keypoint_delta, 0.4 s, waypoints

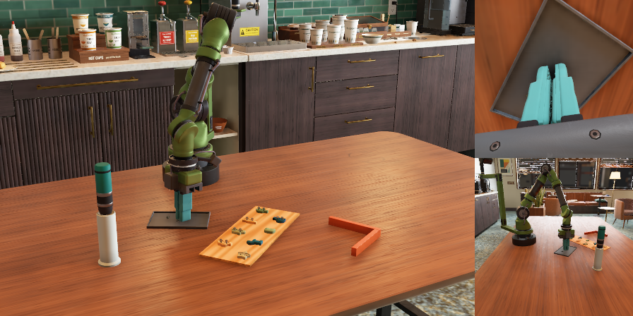R -138 590 1407, -3 100 -2, 64 0 -77, 6. Camera 605, 0 30 95, 100 0 0

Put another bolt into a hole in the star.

R502490497502500497495500507
